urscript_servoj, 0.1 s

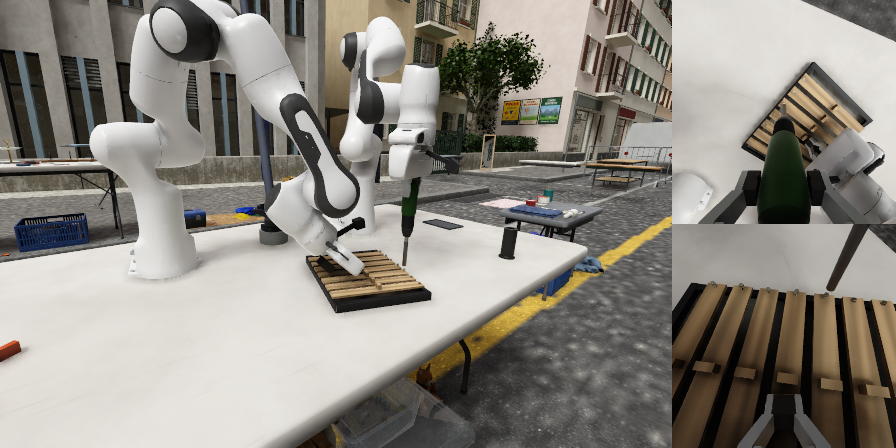R joints 8 33 33 131 137 20 1, 417 6 40, 18 70 -69, 97 -24 1, 0. L joints -25 1 54 133 0 47 47, 504 115 239, -1 0 -100, 31 -95 0, 38. Camera 1008 -524 355, -76 61 -25, 62 78 2
servoj([0.1411, 0.5703, 0.5730, 2.2920, 2.3902, 0.3460, 0.0127]) # right
rq_move(255) # right
servoj([-0.4410, 0.0095, 0.9454, 2.3195, -0.0081, 0.8199, 0.8173]) # left
rq_move(135) # left

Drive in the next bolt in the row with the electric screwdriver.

servoj([0.1452, 0.5803, 0.5682, 2.2878, 2.3912, 0.3444, 0.0086]) # right
servoj([-0.4409, 0.0090, 0.9455, 2.3165, -0.0078, 0.8247, 0.8164]) # left
rq_move(167) # left
